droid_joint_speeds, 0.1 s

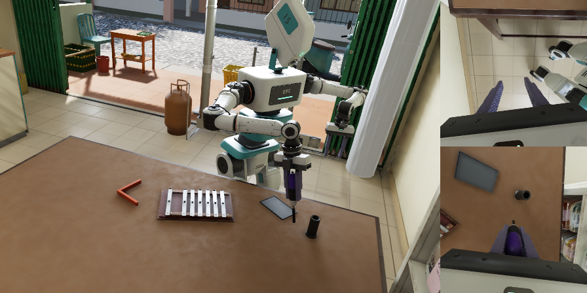R joints 88 55 -83 91 -99 82 -68, 566 -320 968, 27 2 -96, 93 24 27, 30. L joints 78 57 -82 129 -97 92 26, 350 214 908, 0 1 -100, -71 -71 -1, 60. Torso joints 369. Base. Camera 1227 -1209 1703, -70 55 -46, 57 81 9

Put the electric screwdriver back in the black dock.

[0.15, -0.87, 0.02, -0.94, 0.24, 0.52, 0.70, 0.84, 0.00, 0.00, 0.00, 0.00, 0.00, 0.00, 0.00, 0.53, 0.000, 0.000, 0.000, 0.00]
